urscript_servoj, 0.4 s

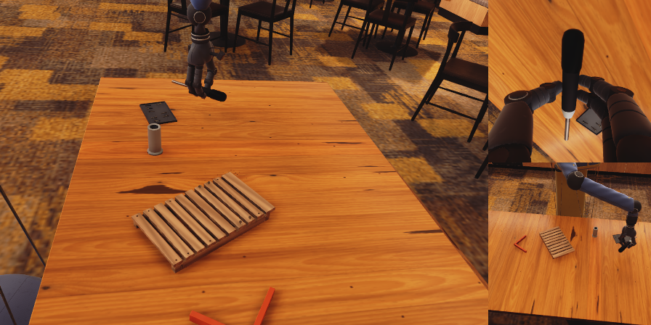R joints 80 -1 -106 65 -69 -8 -54, 840 174 96, 10 1 -99, -86 -50 -9, 23, tips 0 -23 176, 15 23 178, -15 23 178. Torso joints 856. Base. Camera 274 -962 708, 46 67 -58, 86 -50 10
servoj([1.3963, -0.0141, -1.8487, 1.1349, -1.2023, -0.1410, -0.9350])
rq_move(217)
set_thumb([0.000, -0.023, 0.176])
set_index([0.015, 0.023, 0.178])
set_middle([-0.015, 0.023, 0.178])
set_torso([0.856])
set_base([0.000, 0.000, 0.0000])

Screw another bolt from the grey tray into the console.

servoj([1.4757, 0.0523, -1.9537, 1.3607, -1.0216, -0.2511, -1.3424])
rq_move(241)
set_thumb([0.000, -0.001, 0.167])
set_index([0.015, 0.003, 0.171])
set_middle([-0.015, 0.005, 0.172])
